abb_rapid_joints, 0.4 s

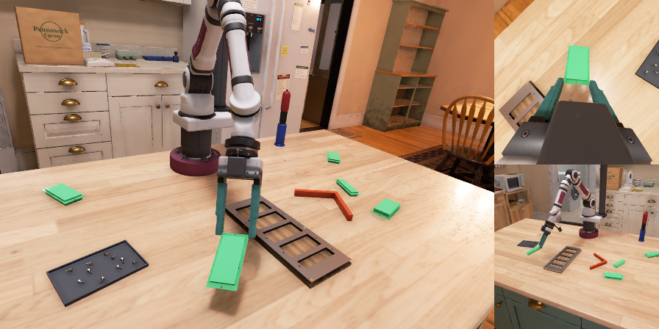R joints 13 36 109 -69 13 96, 478 -159 91, 42 -30 -86, -74 -66 -14, 52. Camera 863 -447 431, -73 56 -39, 58 81 9
MoveAbsJ [13.1,36.4,109.5,-69.1,13.4,96.5], vmax, fine, tool0;
g_MoveTo 51.8;

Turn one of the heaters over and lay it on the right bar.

MoveAbsJ [16.1,33.6,108.2,-23.2,17.0,51.7], vmax, fine, tool0;
g_MoveTo 41.8;
